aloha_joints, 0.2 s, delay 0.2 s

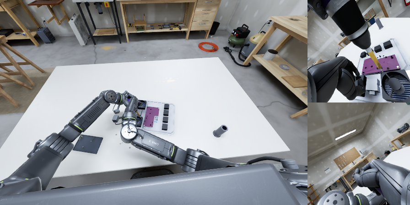R joints 16 -1 -62 96 -75 -65 154, 498 106 1028, 82 57 -6, 57 -79 22, 0, tips 30 55 86, 17 32 57, 5 30 59, -7 24 57, -18 24 56. L joints 37 29 -49 80 78 -54 -47, 529 67 854, 3 -16 -99, -32 93 -16, 2, tips 15 -28 91, 15 -51 91, 5 -36 62, -9 -34 55, -18 -33 50. Torso joints 793. Base. Head -6 54. Camera 126 -6 1453, 58 -6 -81, -10 -99 0
[0.638, 0.500, -0.851, 1.402, 1.355, -0.947, -0.819, 0.03, 0.015, -0.028, 0.091, 0.015, -0.051, 0.091, 0.005, -0.036, 0.062, -0.009, -0.034, 0.055, -0.018, -0.033, 0.050, 0.275, -0.020, -1.079, 1.678, -1.313, -1.140, 2.687, 0.00, 0.030, 0.055, 0.086, 0.017, 0.032, 0.057, 0.005, 0.030, 0.059, -0.007, 0.024, 0.057, -0.018, 0.024, 0.056, 0.793, 0.000, 0.000, 0.000, -0.104, 0.942]

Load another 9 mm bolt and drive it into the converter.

[0.636, 0.457, -0.857, 1.351, 1.331, -0.895, -0.843, 0.03, 0.015, -0.028, 0.090, 0.015, -0.050, 0.091, 0.005, -0.036, 0.063, -0.009, -0.034, 0.055, -0.018, -0.033, 0.050, 0.341, -0.037, -1.001, 1.631, -1.181, -1.287, 2.759, 0.00, 0.028, 0.057, 0.085, 0.017, 0.038, 0.047, 0.004, 0.037, 0.043, -0.009, 0.035, 0.043, -0.019, 0.035, 0.038, 0.793, 0.000, 0.000, 0.000, -0.104, 0.943]
